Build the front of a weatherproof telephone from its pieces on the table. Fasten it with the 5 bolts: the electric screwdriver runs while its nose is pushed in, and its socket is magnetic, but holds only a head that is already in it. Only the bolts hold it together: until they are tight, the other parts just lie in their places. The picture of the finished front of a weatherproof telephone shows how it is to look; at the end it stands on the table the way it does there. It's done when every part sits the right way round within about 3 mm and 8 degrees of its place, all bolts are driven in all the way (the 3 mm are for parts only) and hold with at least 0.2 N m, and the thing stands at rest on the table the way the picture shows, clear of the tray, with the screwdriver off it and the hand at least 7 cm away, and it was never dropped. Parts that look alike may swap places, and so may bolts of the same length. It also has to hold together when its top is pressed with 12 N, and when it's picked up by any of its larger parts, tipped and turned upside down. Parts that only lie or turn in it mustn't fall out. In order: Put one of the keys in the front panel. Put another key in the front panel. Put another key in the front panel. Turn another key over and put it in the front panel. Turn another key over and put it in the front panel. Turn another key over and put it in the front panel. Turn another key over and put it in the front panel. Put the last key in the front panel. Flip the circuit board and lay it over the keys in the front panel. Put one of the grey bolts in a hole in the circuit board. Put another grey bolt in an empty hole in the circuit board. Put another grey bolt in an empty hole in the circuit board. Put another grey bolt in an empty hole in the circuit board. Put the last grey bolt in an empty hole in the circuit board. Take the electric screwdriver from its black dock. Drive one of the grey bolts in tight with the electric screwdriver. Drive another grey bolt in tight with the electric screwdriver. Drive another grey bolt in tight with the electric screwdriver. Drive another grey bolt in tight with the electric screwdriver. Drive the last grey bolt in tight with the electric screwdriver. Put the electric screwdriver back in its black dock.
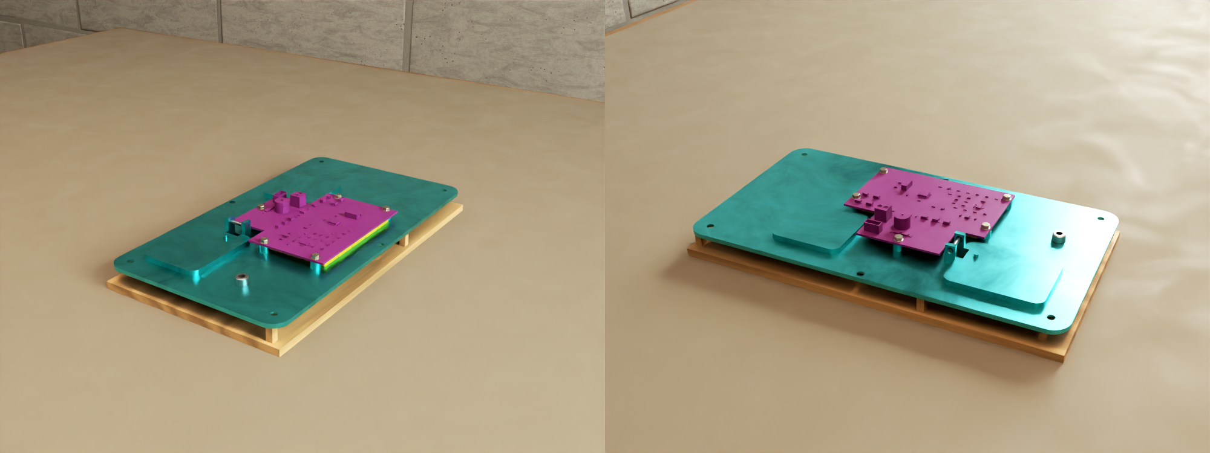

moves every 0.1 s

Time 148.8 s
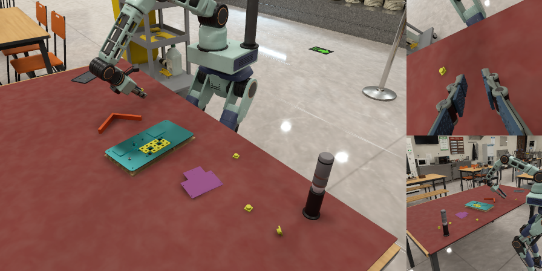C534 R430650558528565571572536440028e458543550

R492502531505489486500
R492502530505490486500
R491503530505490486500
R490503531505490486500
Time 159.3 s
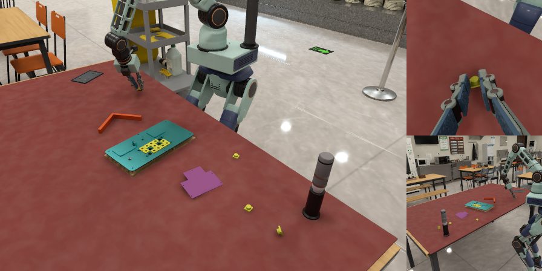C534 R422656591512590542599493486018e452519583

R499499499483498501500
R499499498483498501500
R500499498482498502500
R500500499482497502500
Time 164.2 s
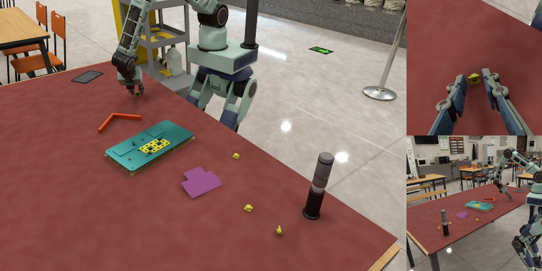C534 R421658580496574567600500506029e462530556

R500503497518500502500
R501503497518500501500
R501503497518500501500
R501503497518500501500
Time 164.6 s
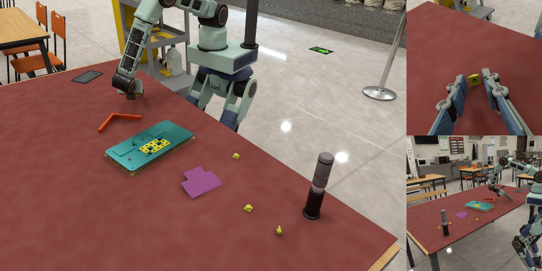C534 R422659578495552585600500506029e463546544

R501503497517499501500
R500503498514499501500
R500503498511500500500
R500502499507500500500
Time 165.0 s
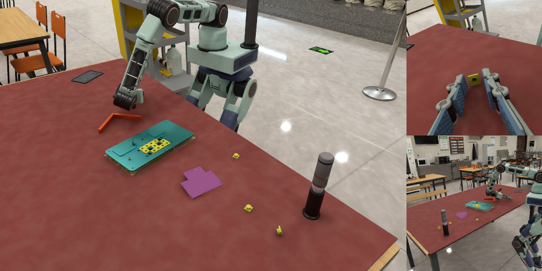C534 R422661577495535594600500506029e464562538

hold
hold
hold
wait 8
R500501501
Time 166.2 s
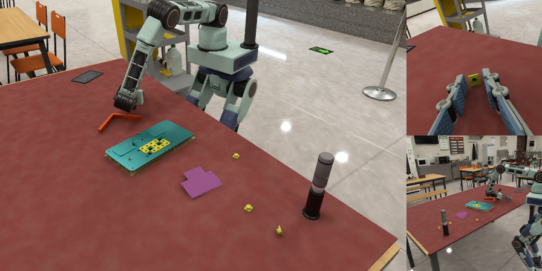C534 R422661577494534594600500506029e464564537

R499504504500499500500
R498506507
R498504506
R499502503
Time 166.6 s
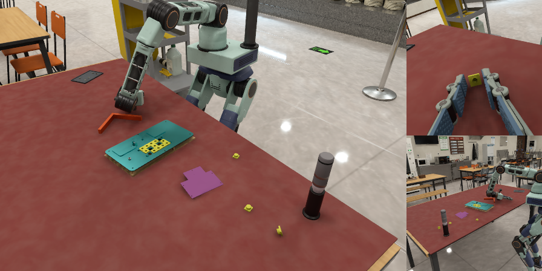C534 R421662579493534594600500507029e464565537

hold
R500501501500500500484
hold
hold
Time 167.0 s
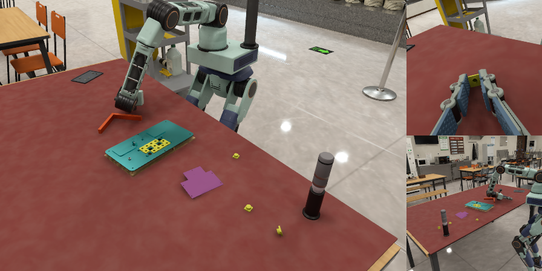C534 R421662579493533594600500507018e464565537

hold
hold
R500501500500500500494
hold
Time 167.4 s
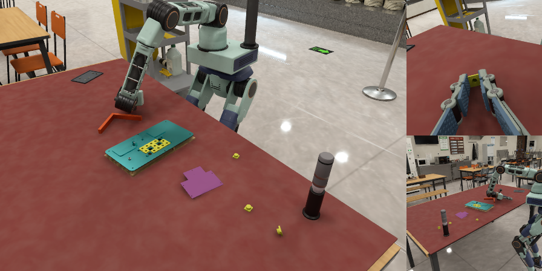C534 R421662579493533594600500507018e464565537

hold
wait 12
R500498500
R499487501
R499476501
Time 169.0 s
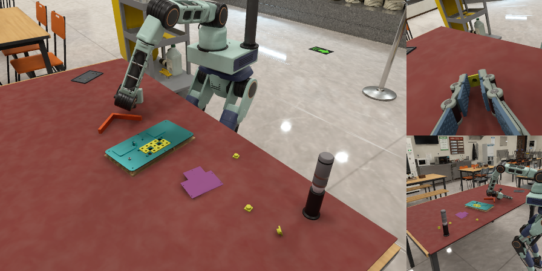C534 R421659579493534594600500507018e464563538

R499474500
R499478499
R500488500
R500496500
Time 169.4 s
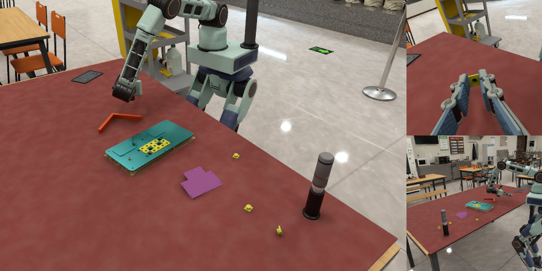C534 R421651580493534594600500507018e465555539

hold
hold
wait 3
B500502500
B501505500
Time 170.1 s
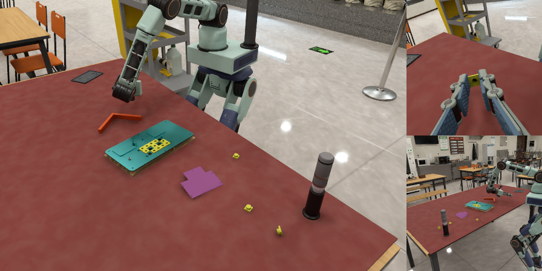C534 R421651579493533594600500507018e466555539

B502509500
B503513500
B504517500
B505520500
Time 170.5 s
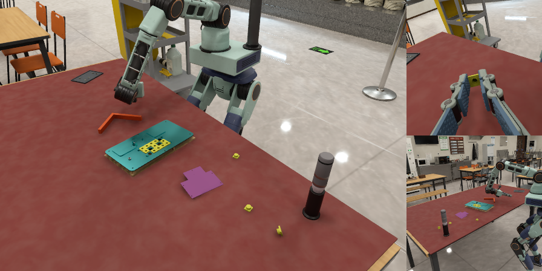C534 R424651575493534594600500507018e469555535

B506523500
B506525499
B507528499
B507530500
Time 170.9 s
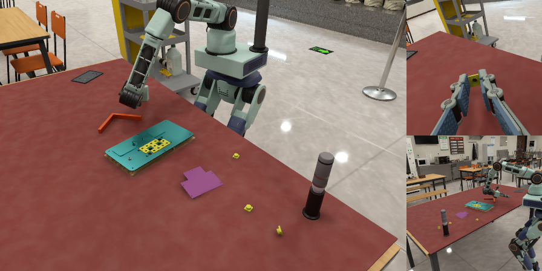C534 R431651566493534594600500507018e475555525

B508533500
B508535500
B509536499
B509537499
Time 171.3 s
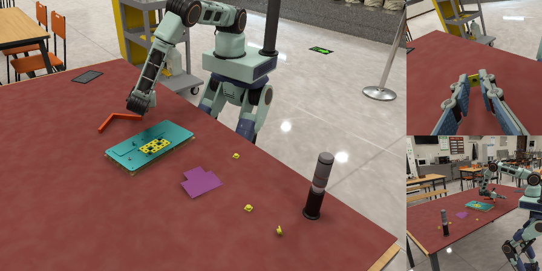C534 R440651553493533594600500507018e485555513

B509538500
B509538500
B509539500
B509537499
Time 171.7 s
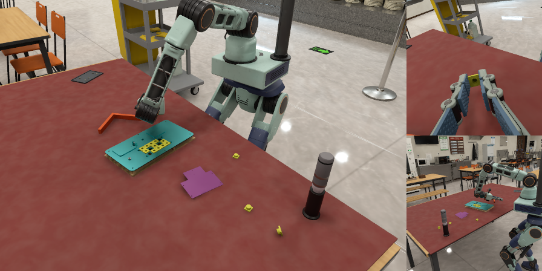C534 R450651539494533594600500507018e495555499

B509536499
B509535500
B508534500
B508533500
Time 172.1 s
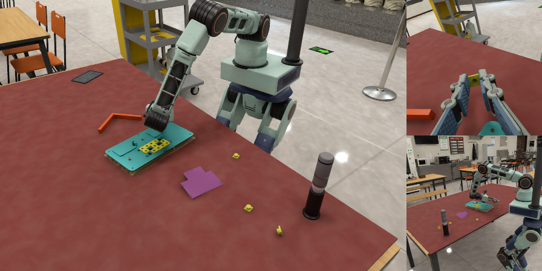C534 R460651526494533594600500507018e504555486

B507531499
B506527499
B506524500
B505522500
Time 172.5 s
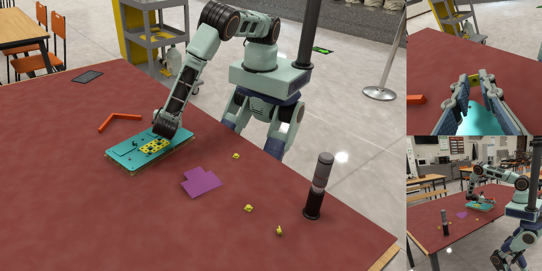C534 R467651516494533594600500506018e512555476

B505519500
B504515500
B503511500
B501508500
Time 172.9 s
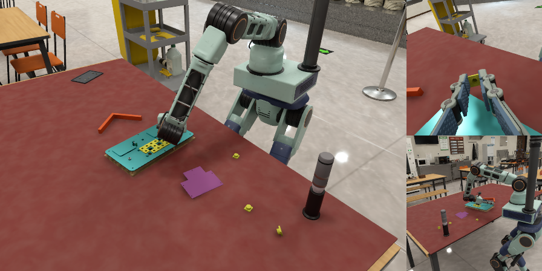C534 R471651510494533594600500506018e516555470

B501504500
hold
hold
hold
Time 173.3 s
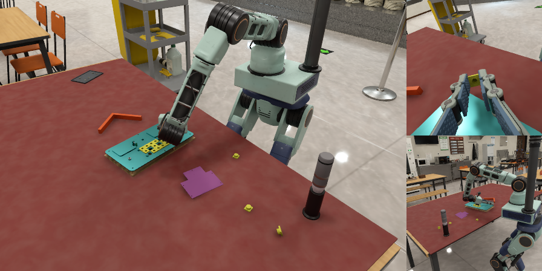C534 R472651510494533594600500506018e516555469

hold
hold
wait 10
R499498497498501501500
R497495492495503502500
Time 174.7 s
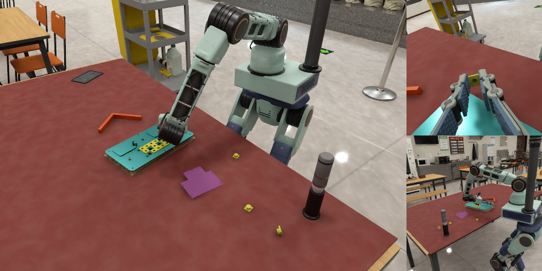C534 R472651509494534594600501506018e517555469

R495493486490506503500
R493494481487508504500
R492496480486508505500
R492498479485509506500
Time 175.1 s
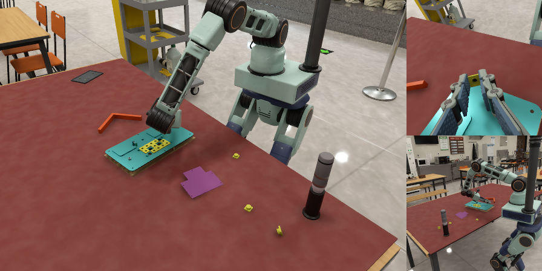C534 R469648502501550587600507495018e514547474

R492498479485509506500
R492497480485509505500
R492497480485509505500
R491498479485508505500
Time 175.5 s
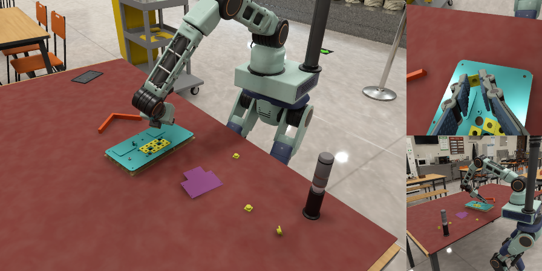C534 R466647493507569572597512479018e512540480

R491498479485508505500
R491497480485509505500
R491496481485509506500
R492497481485509506500
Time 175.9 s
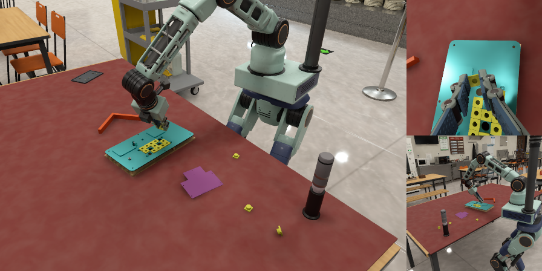C534 R462646484509584554592514464018e511534485

R493498481485508505500
R492498480485508505500
R493498480485509505500
R494499480485509505500
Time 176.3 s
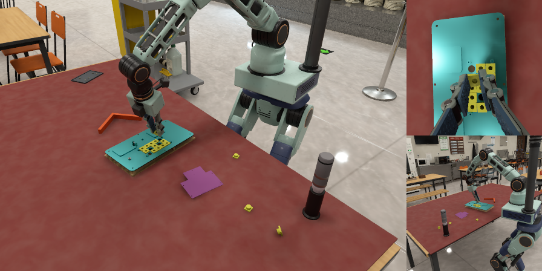C534 R459645475508594533585511449018e510528491

R493499480485509506500
R492499480485508506500
R493503482485508505500
R495509482486508505500
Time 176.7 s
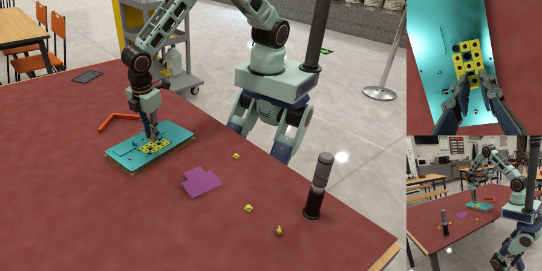C534 R455646466502599510577505436018e511523497

R497515487490505503500
R499518494495502502500
R500514499
R500505500
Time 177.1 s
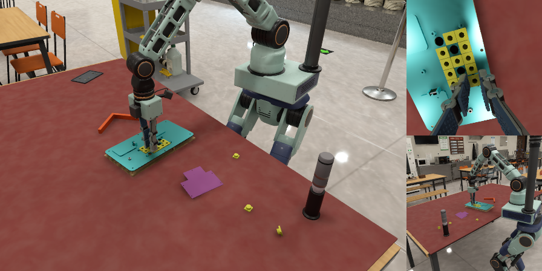C534 R455653463499600501574501432018e509524498

hold
hold
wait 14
R499502500
R498503499
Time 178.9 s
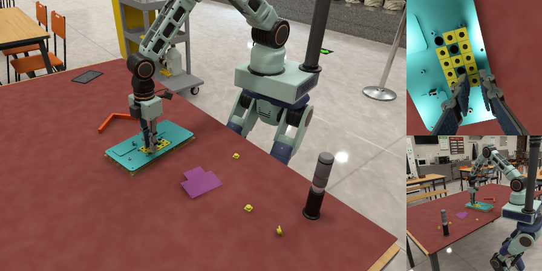C534 R455653463499600501574501433018e508524498

R498504499
R499504500
R499505500
R500505500
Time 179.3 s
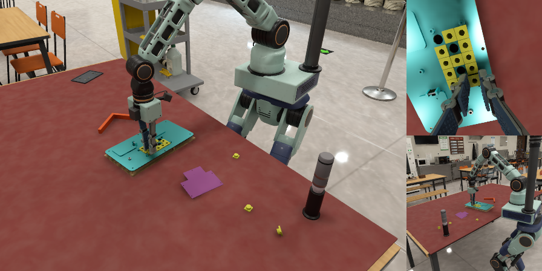C534 R454655462499600501574501433018e507525497

R500504500
R500503500
R500504501
R500500500
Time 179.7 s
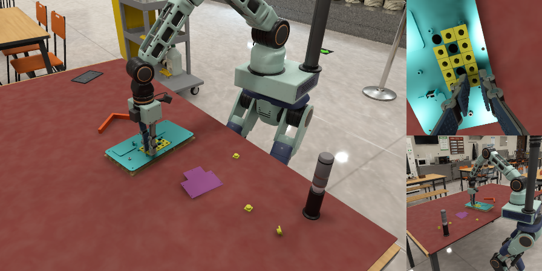C534 R454656462499600501574501432018e507526497

hold
hold
hold
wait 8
R500500500500500500515
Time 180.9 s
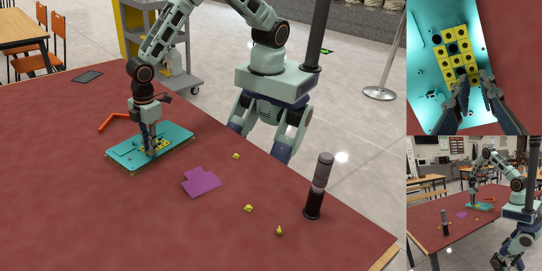C534 R454656462499600501574501433018e507526497

R500500500500500500506
hold
R500497500
R500490499
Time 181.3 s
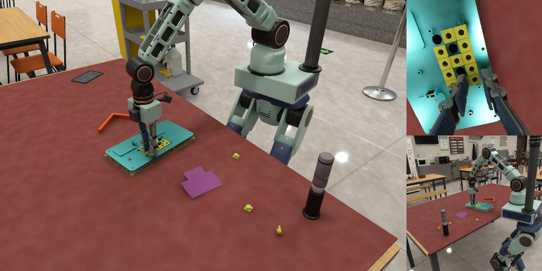C534 R454655462499600501574501433024e507526497

R500486499
R499486500
R500490500
R500495500
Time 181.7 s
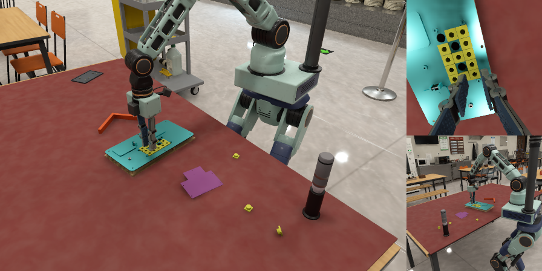C534 R454650462499600501574501433024e509523499

hold
hold
hold
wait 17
R501499500500501499500
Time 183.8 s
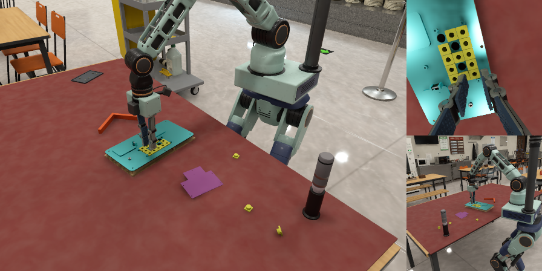C534 R454649462499600501574501432024e509523499

R505494500500503497500
R510491501501505495500
R516494501502508491500
R521498500502511488500
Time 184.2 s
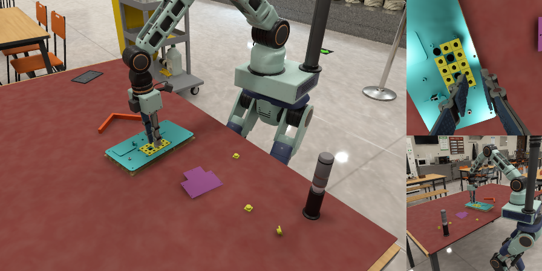C534 R459647462510600502566495425024e509522499

R523500500502512487500
R524500500502512487500
R524501501501512486500
R524502502501512486500
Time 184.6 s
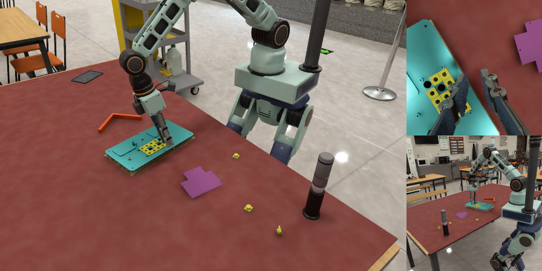C534 R470647462530596501549486414024e506525499

R525503502502512487500
R525502501502512487505
R525501501502512486500
R525502502502512486500
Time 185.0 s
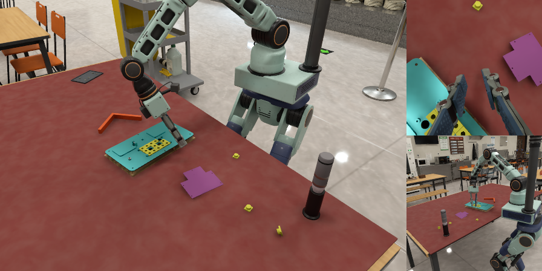C534 R480647463548588497529481406029e503528500

R524502502502512487500
R523501502502512487500
R523502502502512487500
R524503502502513486500
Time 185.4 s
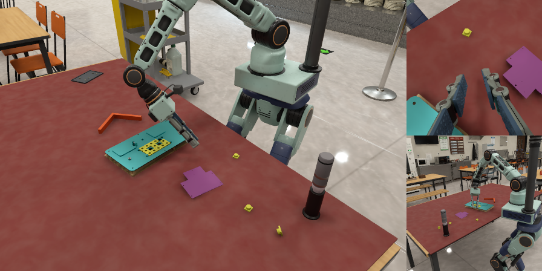C534 R491648463563577489507480402029e499531502

R524502502501512487500
R525503504501512487500
R526503504502512487500
R526503503502512486500
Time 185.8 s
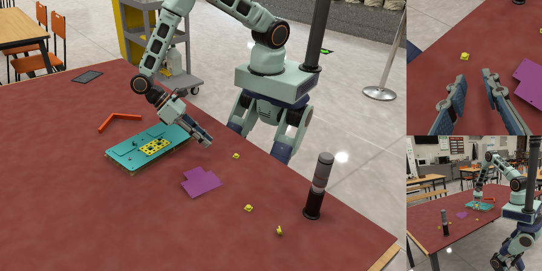C534 R502649465574564478485484403029e495533505

R525502503502512487500
R524503504502513487500
R525503503502512487500
R526503502502512487500
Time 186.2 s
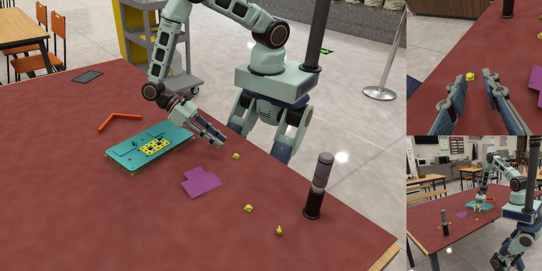C534 R513651466580549465464492407029e491537509

R525503502502512487500
R521505502501511488500
R514512502501507492500
R507516502501503497500
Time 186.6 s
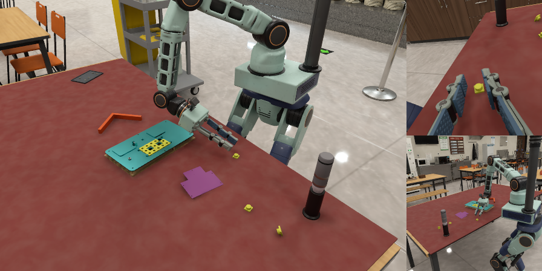C534 R520655467581538455451500413029e486543512

R503511501500501499500
hold
hold
hold
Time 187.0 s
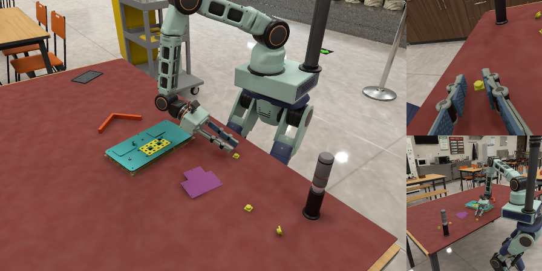C534 R521657467581537454450500413029e485546512

hold
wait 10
R501501498
R502503496
R502504496
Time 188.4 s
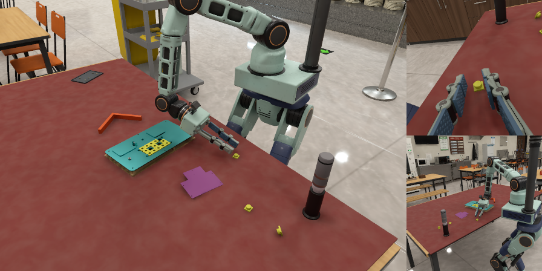C534 R521657466581537454451500413029e485546511

R501504497
R501504498
R502505499
R502505499
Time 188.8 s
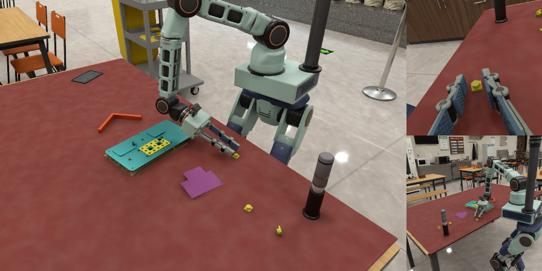C534 R522659465581537454451500413029e484548511

R502505499
R502505499
R501504499
R500504500
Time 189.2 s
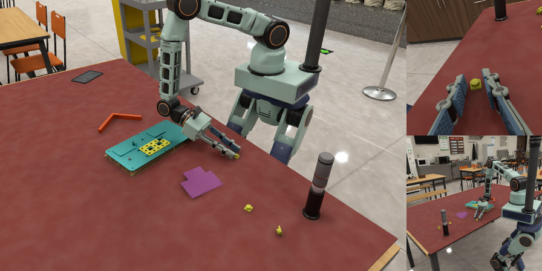C534 R523661465581537454451500413029e484550510

R500504501
R500504501
R500504500
R500500500
